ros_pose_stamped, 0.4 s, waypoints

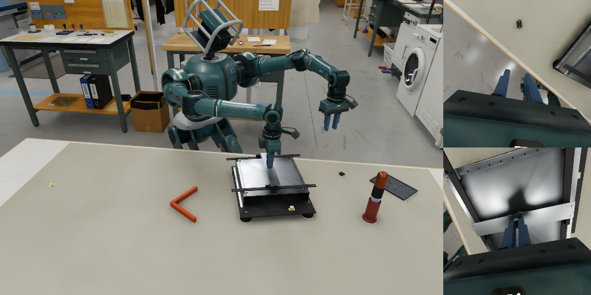R 593 -125 120, 0 0 -100, 85 -53 0, 7. L 614 196 181, 0 1 -100, -30 -95 -1, 30. Base. Camera 1300 -856 822, -69 49 -53, 59 81 -2
right_pose: {position: {x: 0.5929, y: -0.1250, z: 0.1202}, orientation: {x: 0.875, y: 0.485, z: -0.001, w: 0.001}}
right_gripper: {position: 0.0072}
left_pose: {position: {x: 0.6143, y: 0.1963, z: 0.1812}, orientation: {x: -0.988, y: 0.152, z: 0.001, w: 0.003}}
left_gripper: {position: 0.0301}
base: {forward: 0.0000, left: 0.0000, turn_left: 0.000}

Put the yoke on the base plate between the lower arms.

right_pose: {position: {x: 0.5932, y: -0.1240, z: 0.1123}, orientation: {x: 0.875, y: 0.485, z: 0.000, w: 0.002}}
right_gripper: {position: 0.0000}
left_pose: {position: {x: 0.6142, y: 0.1963, z: 0.1813}, orientation: {x: -0.988, y: 0.152, z: 0.001, w: 0.003}}
